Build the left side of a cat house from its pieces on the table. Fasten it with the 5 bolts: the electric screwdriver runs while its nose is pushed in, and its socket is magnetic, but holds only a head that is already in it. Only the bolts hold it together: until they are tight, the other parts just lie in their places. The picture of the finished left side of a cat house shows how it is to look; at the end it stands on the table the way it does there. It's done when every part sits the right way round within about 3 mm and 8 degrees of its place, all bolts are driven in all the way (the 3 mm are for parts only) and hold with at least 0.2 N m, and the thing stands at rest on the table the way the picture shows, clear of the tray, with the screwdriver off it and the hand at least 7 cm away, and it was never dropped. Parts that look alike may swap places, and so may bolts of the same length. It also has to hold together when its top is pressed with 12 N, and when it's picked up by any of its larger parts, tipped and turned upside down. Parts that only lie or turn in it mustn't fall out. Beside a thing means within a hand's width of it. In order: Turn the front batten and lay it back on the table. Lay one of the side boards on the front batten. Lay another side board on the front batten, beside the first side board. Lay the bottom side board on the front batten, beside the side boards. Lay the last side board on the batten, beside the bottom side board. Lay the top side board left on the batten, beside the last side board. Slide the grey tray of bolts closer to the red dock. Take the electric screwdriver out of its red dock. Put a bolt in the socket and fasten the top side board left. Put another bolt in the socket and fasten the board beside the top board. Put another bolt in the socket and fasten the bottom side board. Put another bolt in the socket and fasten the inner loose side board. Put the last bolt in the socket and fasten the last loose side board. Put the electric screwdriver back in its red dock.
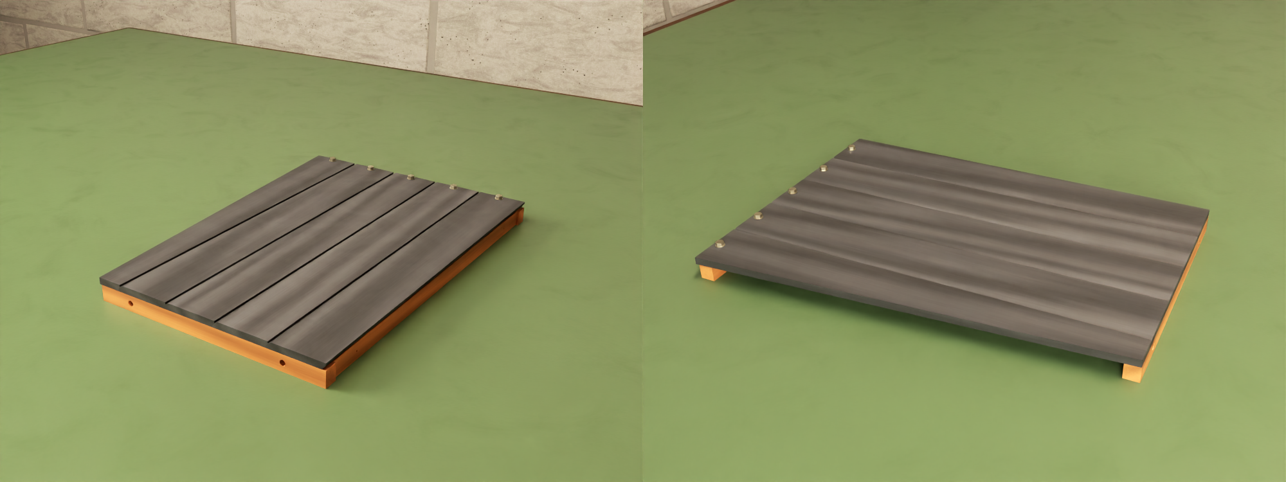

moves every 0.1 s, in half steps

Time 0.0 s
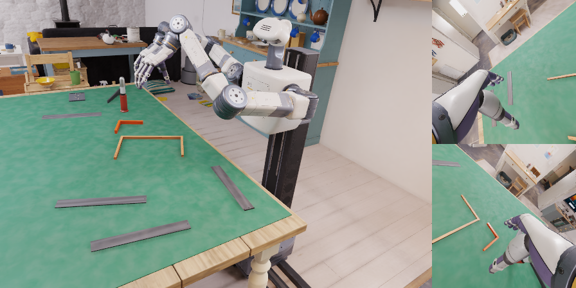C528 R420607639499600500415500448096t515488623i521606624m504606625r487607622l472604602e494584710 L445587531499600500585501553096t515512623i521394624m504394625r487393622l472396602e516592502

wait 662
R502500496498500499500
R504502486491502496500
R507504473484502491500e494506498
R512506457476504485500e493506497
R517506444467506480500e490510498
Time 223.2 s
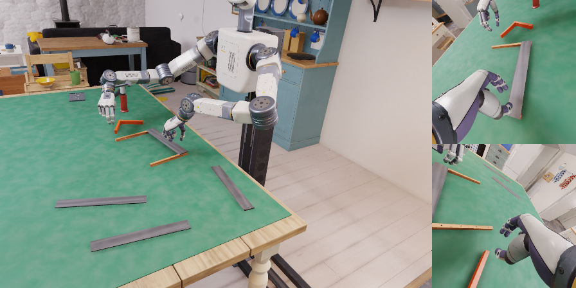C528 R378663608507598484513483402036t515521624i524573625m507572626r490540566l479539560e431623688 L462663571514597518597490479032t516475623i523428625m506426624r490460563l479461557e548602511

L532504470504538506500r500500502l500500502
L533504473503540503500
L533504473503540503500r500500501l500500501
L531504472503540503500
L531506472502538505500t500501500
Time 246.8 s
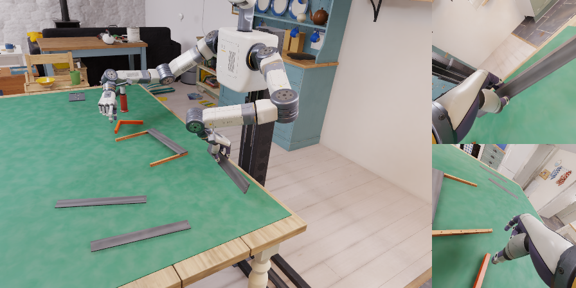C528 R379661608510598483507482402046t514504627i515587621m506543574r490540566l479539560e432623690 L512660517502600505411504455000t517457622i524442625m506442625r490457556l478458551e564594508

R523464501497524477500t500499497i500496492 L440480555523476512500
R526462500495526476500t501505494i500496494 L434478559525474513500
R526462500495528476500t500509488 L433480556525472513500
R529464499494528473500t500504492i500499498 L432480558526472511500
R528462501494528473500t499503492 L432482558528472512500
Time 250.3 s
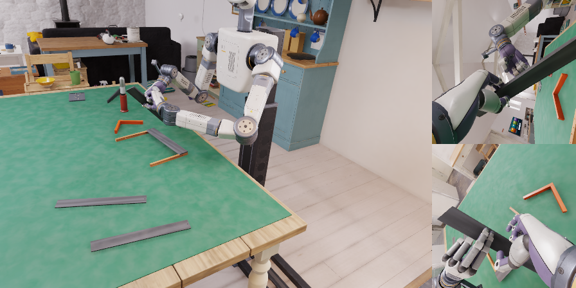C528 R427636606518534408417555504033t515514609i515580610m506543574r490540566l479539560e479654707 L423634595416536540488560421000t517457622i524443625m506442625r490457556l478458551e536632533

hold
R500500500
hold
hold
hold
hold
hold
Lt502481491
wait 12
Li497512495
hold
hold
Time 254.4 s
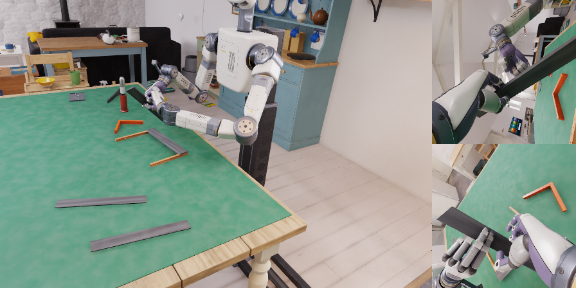C528 R427637606518534408417556504033t515514609i515580610m506543574r490540566l479539560e480654707 L423634595416536540488560421000t517457622i524442625m506442625r490457556l478458551e536632533

hold
hold
Li497512496
hold
Li498512495
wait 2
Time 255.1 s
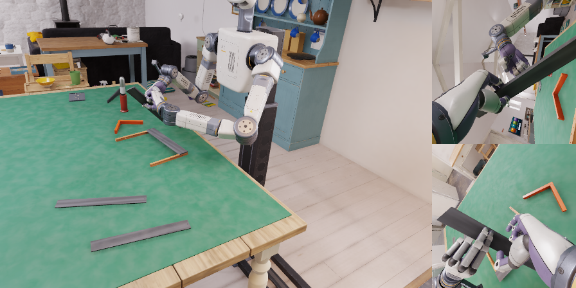C528 R427637606518534408417556504033t515514609i515580610m506543574r490540566l479539560e480654707 L423634595416536540488560421000t517457622i523443625m506442625r490457556l478458551e536632533

hold
hold
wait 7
R501502494499502502500
R503506488
R503510482496504500500
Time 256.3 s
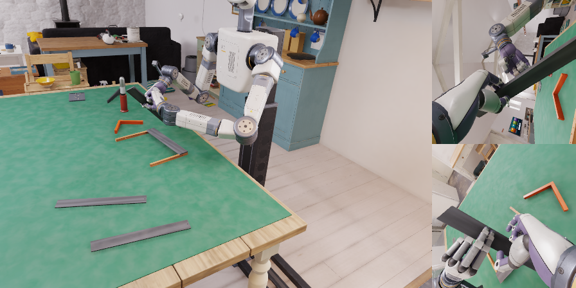C528 R428637604517533407417555505033t515514609i515580610m506543574r490540566l479539560e480654706 L423634595416536540488560421000t517457622i524443625m506442625r490457556l478458551e536632533

R505510478496506500500
R506510476495506502500
R507508479
R504508484497502501500
R502506490
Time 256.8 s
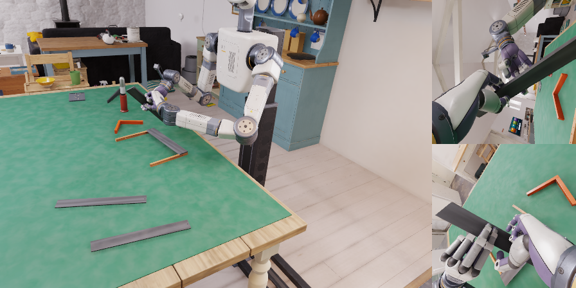C528 R429639599513530406417555506033t515514609i515580610m506543574r490540566l479539560e485656702 L423634595416536540488560421000t517457622i524443625m506442625r490457556l478458551e536632533

R501504494
hold
hold
R500500500
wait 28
Lt501480490
hold
hold
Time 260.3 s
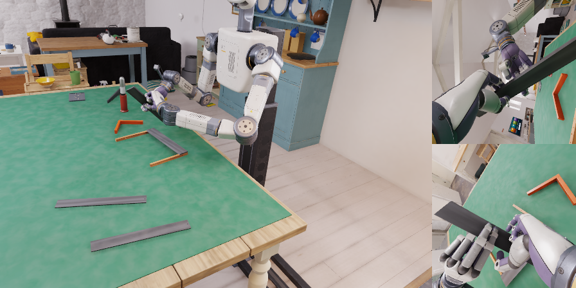C528 R429640599513530406416555506033t515514609i515580610m506543574r490540566l479539560e485656701 L423634595416536540488560421000t516457622i524443625m506442625r490457556l478458551e536632533

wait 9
Rt501503497i501497497
Rt501508498i500496499 Li497512495
Rt500503500i500497499m500500499r500500499l500500499
Rt500504500i501495499m500500497r500500497l500500497
Rt500501500i501497498l501500497
Rt500503498i500497498m500500497r500500497 Lt502480491i499511496
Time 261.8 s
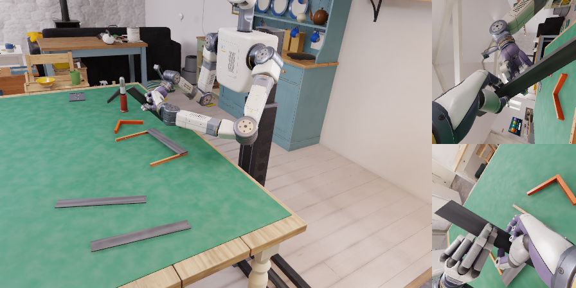C528 R429640599513530406416555506025t516519608i516575608m506543572r490540564l479539557e485656701 L423634595416536540488560421000t516457622i522443625m506442625r490457556l478458551e536632533

Rt500503498i500496499m500500497r500500497l500501498
Rt500504498m500500497
Rr500501498l500501498
Rt501505499i501495499m500501498r500501498l500501498
Ri501494499m500500497r500501498 Li498512495
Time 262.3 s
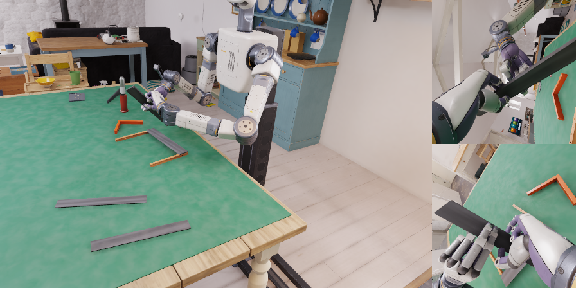C528 R429640599513530406416555506024t516520607i516574607m506544568r490541560l479540554e485656701 L423634595416536540488560421000t516457622i523442625m506442625r490457556l478458551e536632533

Rt501506498m500500497r500501498l500501498
Rt501507498i501494498m500500497r500501498l500501498
Rm500501498r500501498 Lt503480490i499511496
Rm500501498r500501498
Rl500500499
hold
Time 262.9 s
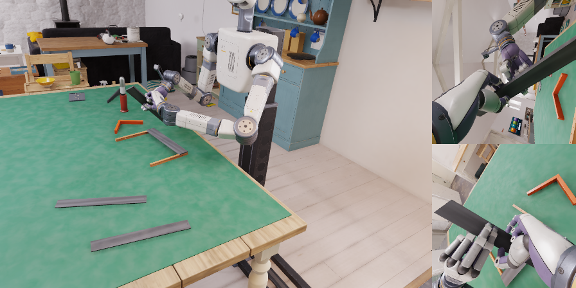C528 R429640599513530406416555506025t517520607i517574607m506545563r490543557l478542552e485656701 L423634595416536540488560421000t516457622i523442625m506442625r490457556l478458551e536632533

hold
Rr500500499 Li498512495
hold
hold
hold
hold
Li499511496
Lm500510495
hold
hold
Lm499509495
hold
hold
hold
Lm500510495
hold
hold
hold
Lm499509496
hold
hold
hold
Lm499510495
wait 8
Lt501490496i499506498m499505498
Lt499500500i500501500m500501500
Lt500502500i500498500m500498500
Lt500504500i500496500m500496500
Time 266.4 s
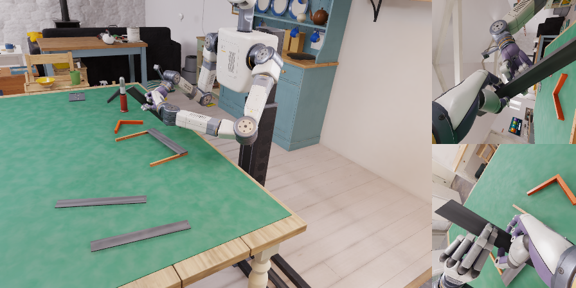C528 R429640599513530406416555506025t517520607i517574607m506545563r490543556l478542551e485656701 L423634595416536540488560421004t516459623i523441625m507440625r490457556l478458551e536632533

Lt500512501i500489500m500489500r500501502l500501501
Lt500520501i500486500m500487500r500501504l501503503
Lt499516502i501490500m500491500r500501503l500501504
Li501496500r500501506l501501503
Lr500501505l500499504
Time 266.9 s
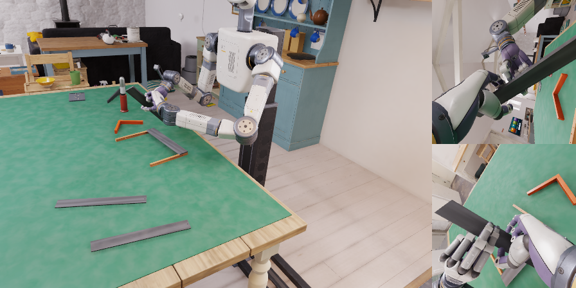C528 R429640599513530406416555506025t517520607i517574607m506545563r490543556l478542551e485656701 L423634595416536540488560421035t515478624i524428625m507428625r490459562l478460555e536632533

Lr500501505l501501504
Lr500500502l501501504
Lr500500502
Ll500500501
hold
L503498499
L505498498
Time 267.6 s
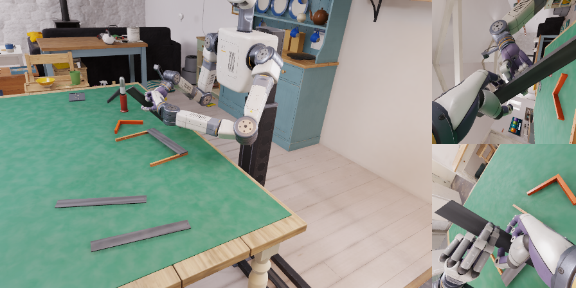C528 R429640599513530406416555506025t517520607i517574607m506545563r490543556l478542551e485656701 L423634595416536540488560421036t515478625i524428625m507428625r490460566l479461559e536632533

L513494495
L524490489
L538484483
L545482480e542484472
L542482483
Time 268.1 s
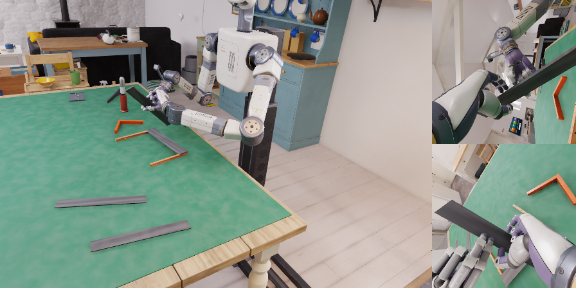C528 R429640599513530406416555506025t517520607i517574607m506545563r490543556l478542551e485656701 L430631592416536540488560421036t515478625i524428625m507428625r490460566l479461559e543630529

L532486486
L519492491
hold
hold
hold
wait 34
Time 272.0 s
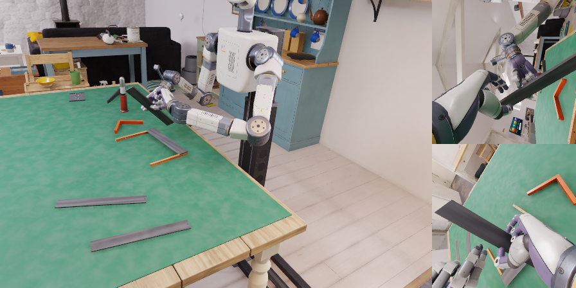C528 R429640599513530406416555506025t517520607i517574607m506545563r490543556l478542551e485656701 L435629590416536540488560421036t515478625i524428625m507428625r490460566l479461559e547629527

R501500498 L499500497499500497500
R501500498504498502500 L500504489500500496500
R500498496507492505500e474496504 L501508477500500489500
R499496493509486508500 L502516464499498482500
R499496491514482513500 L502522451498498475500
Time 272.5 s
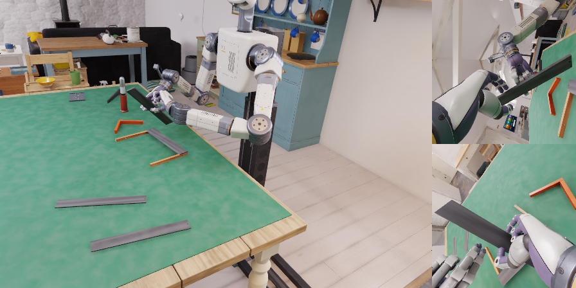C528 R429640598518535408414551503025t517520607i517574607m506545563r490543556l478542551e481656702 L435631585419544539494560420036t515478625i524428625m507428625r490460566l479461559e548626524

R501494487518478514500 L505528437497496471500
R502492486520476515500 L506528431499494467500e508452466
R502492486521474518500 L504530430498492464500
R502496486521474518500 L503530432498492464500
R502500486521474518500 L504530434497492466500
